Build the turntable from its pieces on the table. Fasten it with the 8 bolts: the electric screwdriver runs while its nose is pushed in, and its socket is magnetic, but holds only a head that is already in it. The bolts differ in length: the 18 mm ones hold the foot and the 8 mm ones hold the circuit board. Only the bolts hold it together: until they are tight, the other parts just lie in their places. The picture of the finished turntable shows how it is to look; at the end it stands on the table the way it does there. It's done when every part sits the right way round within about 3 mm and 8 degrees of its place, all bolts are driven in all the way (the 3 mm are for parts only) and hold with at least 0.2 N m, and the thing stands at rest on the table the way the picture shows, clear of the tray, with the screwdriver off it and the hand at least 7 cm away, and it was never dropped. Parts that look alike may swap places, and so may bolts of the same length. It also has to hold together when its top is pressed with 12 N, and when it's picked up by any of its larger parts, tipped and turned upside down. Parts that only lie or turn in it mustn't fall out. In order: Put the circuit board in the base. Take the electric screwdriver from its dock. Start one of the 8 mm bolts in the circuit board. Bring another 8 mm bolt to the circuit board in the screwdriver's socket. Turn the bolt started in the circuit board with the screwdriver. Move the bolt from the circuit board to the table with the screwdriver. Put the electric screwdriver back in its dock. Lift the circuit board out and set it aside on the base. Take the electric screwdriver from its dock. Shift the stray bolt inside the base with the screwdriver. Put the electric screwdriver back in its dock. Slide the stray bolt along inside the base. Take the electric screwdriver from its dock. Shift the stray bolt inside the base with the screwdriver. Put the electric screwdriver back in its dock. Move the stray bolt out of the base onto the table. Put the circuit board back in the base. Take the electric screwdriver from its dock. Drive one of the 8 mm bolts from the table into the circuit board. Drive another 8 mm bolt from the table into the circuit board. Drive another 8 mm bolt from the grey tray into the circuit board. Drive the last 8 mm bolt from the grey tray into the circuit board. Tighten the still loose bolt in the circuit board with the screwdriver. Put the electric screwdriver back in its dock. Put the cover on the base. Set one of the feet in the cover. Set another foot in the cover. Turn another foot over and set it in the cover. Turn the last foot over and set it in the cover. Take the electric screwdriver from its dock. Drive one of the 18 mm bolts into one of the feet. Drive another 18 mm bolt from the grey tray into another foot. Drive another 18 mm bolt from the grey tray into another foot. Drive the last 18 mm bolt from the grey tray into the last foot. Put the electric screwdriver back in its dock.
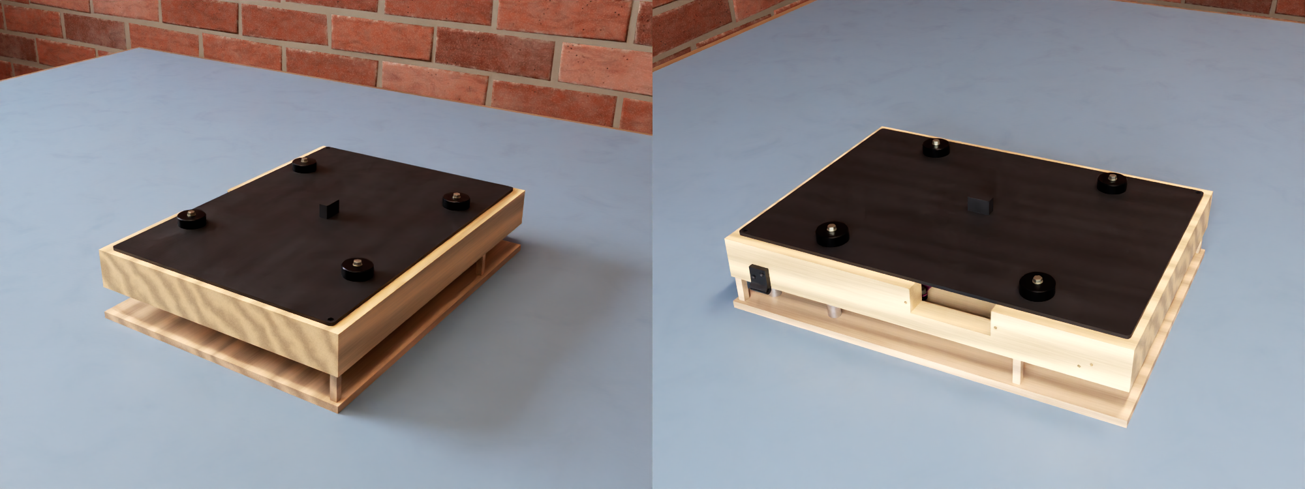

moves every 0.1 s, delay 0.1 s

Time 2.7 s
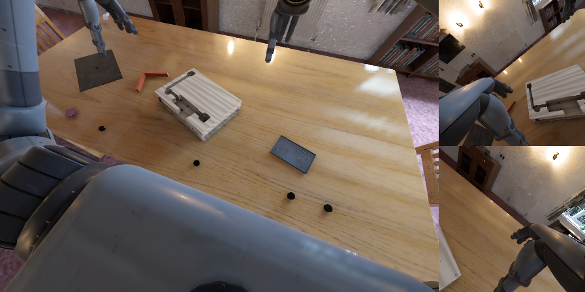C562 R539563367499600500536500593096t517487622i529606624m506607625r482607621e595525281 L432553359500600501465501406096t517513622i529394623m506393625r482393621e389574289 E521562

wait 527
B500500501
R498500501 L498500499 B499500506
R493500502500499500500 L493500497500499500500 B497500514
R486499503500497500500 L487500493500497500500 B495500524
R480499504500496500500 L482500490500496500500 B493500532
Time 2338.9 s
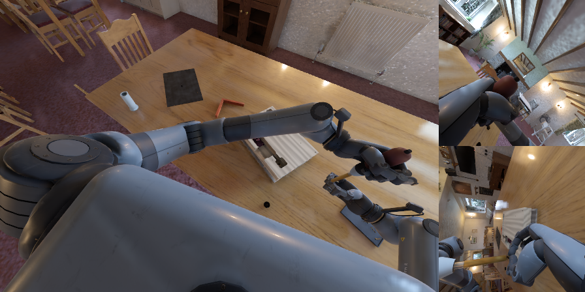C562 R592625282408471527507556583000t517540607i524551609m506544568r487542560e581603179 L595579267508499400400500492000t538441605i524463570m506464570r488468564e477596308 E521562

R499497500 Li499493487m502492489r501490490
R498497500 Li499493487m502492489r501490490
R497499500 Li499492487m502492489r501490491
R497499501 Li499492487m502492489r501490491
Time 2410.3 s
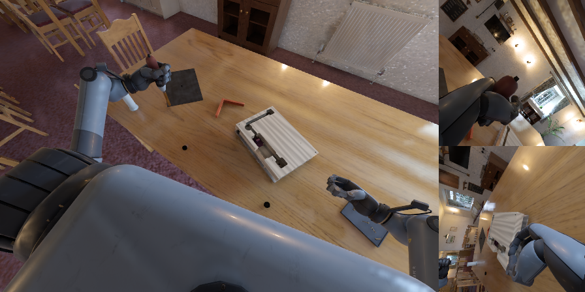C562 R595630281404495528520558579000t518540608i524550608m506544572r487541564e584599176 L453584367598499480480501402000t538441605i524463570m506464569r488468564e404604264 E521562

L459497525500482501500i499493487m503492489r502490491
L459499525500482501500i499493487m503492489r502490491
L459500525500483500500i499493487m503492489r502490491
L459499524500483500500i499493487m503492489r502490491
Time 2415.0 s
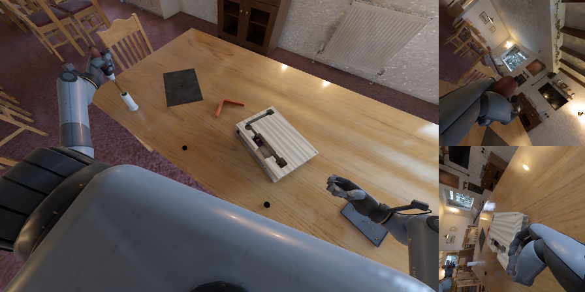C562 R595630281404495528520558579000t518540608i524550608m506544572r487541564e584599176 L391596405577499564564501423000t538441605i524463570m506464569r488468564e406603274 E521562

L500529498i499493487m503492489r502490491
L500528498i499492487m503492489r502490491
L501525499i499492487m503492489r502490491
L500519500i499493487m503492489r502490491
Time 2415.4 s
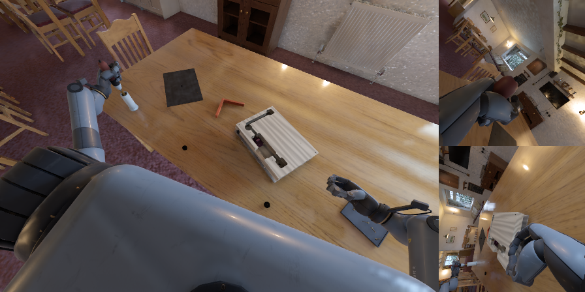C562 R595630281404495528520558579000t518540608i524550608m506544572r487541564e584599176 L391609404577499564564501423000t538441605i524463570m506464569r488468564e411606276 E521562

L500514500i499493487m503492489r502490491
L499510499i499493487m503492489r502490491
L500508499i499493487m503492489r502490491
L500505499i499493487m503492489r502490491
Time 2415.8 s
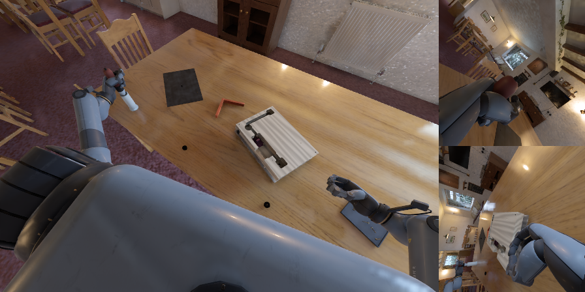C562 R595630281404495528520558579000t518540608i524550608m506544572r487541564e584599176 L390615404577499564564501423000t538441605i524463570m506464569r488468564e413607278 E521562

Li499493487m503492489r502490491
L499500500i499493487m503492489r502490491
Li499492487m503492489r502490491
Li499492487m503492489r502490491
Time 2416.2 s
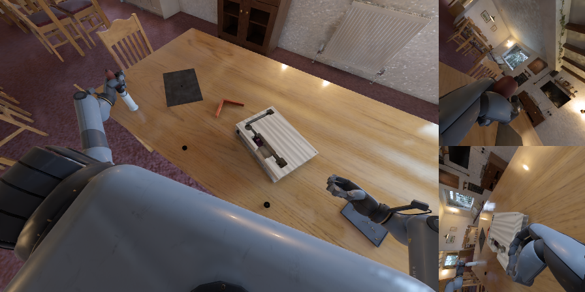C562 R595630281404495528520558579000t518540608i524550608m506544572r487541564e584599176 L390616404577499564564501423000t538441605i524463570m506464569r488468564e413607278 E521562

Li499493487m503492489r502490491
L500500499500500500500t499494497i500497496m500498497r500497497
Lt499497500i500498500m500498499
Lt497510510i499501520m500497510r500497502
Lt492536520i500481546m500482537r500493526
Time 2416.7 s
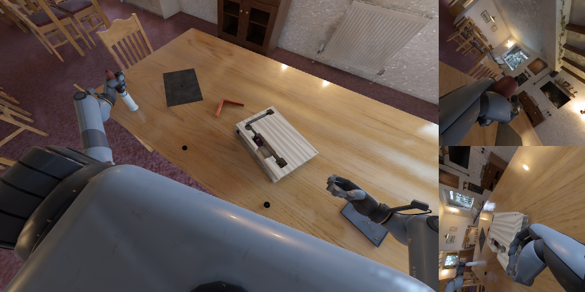C562 R595630281404495528520558579000t518540608i524550608m506544572r487541564e584599176 L390616404577499564564501423000t538441606i524462572m506464572r488468566e413607278 E521562

Lt487553518i504446553m500450551r498469550
Lt485550508i505436537m500441541r495437550
Lt487537499i504453507m500454517r495439529
Lt490521496i502481497
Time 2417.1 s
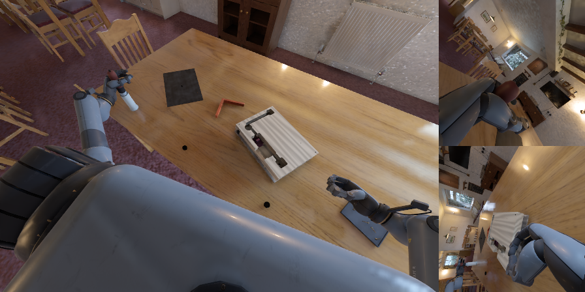C562 R595630281404495528520558579000t518540608i524550608m506544572r487541564e584599176 L390616404577499564564501423055t527490626i527416627m506422623r486439616e413607279 E521562

Lt494511496i501491497m500486499r499486499
Lt497506498r499489498
hold
L497500497i500499500
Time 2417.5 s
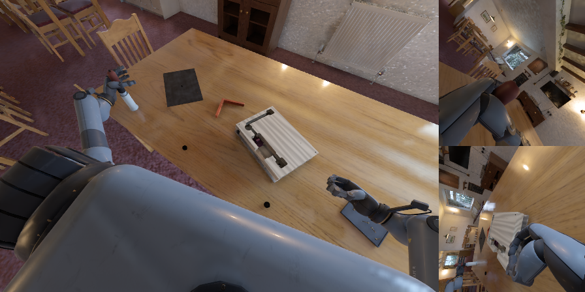C562 R595630281404495528520558579000t518540608i524550608m506544572r487541564e584599176 L390616404577499564564501423096t517513622i529395623m506394625r482396622e413607278 E521562

L493500494i500500501
L486499488i500500501e492497492
L479499483
L473499479i500499500
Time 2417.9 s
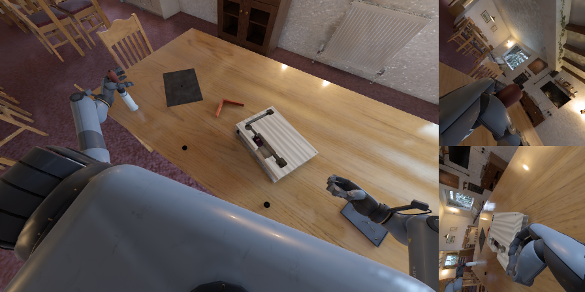C562 R595630281404495528520558579000t518540608i524550608m506544572r487541564e584599176 L386616401577499564564501423096t517513622i529395624m506393625r482393621e410606275 E521562

L470500476
L471500476
L473501478
L479501483
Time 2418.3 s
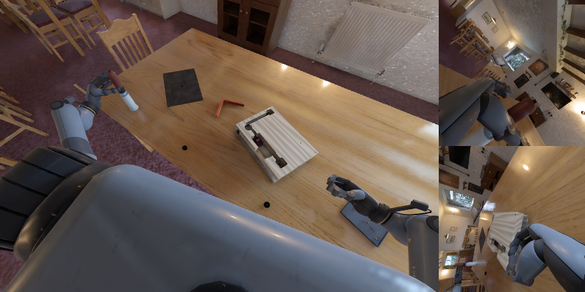C562 R595630281404495528520558579000t518540608i524550608m506544572r487541564e584599176 L375616392577499564564500423096t517513622i529394623m506393625r482393621e407605272 E521562

L487501489
L495500495
hold
hold
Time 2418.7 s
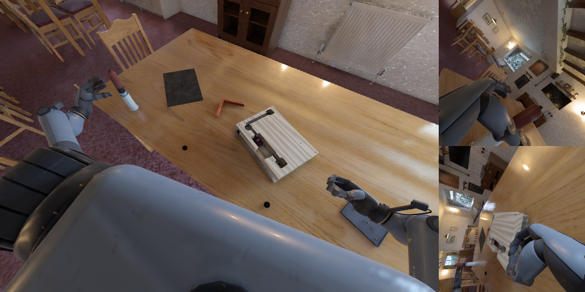C562 R595630281404495528520558579000t518540608i524550608m506544572r487541564e584599176 L368616386577499564564501423096t517513622i529394623m506393624r482393621e405604271 E521562

hold
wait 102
R500499500 L500499501499500500500
R500495499 L500496503498501502500
R501489499 L501491505497503505500
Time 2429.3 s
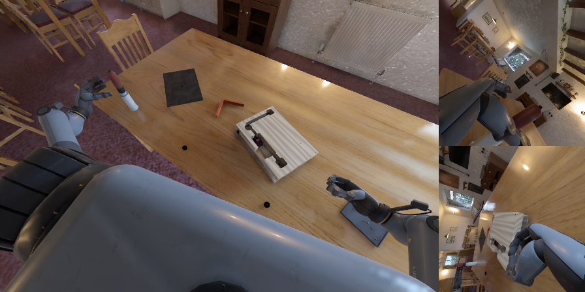C562 R595629281404495528520558579000t518540608i524550608m506544572r487541564e584599176 L368616387577500564564500423096t517513622i529394623m506393624r482393621e404603271 E521562

R502480500 L502485509495505508500
R501473500 L503479513492507511500
R500471499 L504472519488509515500
R500475498 L506468523486510518500
